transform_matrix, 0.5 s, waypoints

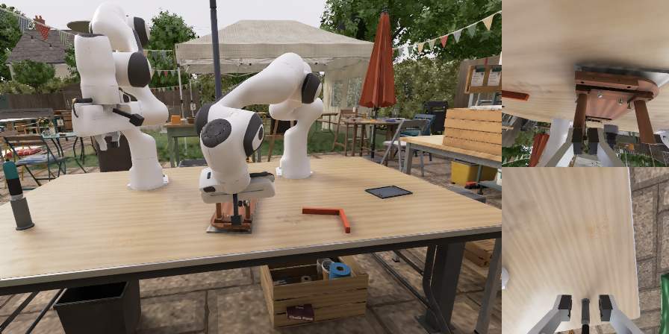R 520 -330 271, 0 0 -100, 96 -28 0, 30. L 592 32 92, -55 23 -80, -24 -96 -12, 6. Camera 1301 -38 380, -96 13 -25, 14 99 -3
right matrix: 0.279 0.960 -0.001 0.520 0.960 -0.279 0.002 -0.330 0.002 -0.001 -1.000 0.271; gripper: 0.030
left matrix: 0.804 -0.237 -0.546 0.592 -0.126 -0.964 0.234 0.032 -0.582 -0.119 -0.805 0.092; gripper: 0.006

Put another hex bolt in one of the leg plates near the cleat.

right matrix: 0.279 0.960 -0.001 0.520 0.960 -0.279 0.003 -0.329 0.002 -0.002 -1.000 0.271
left matrix: 0.806 -0.234 -0.543 0.592 -0.124 -0.965 0.232 0.033 -0.578 -0.120 -0.807 0.081; gripper: 0.000
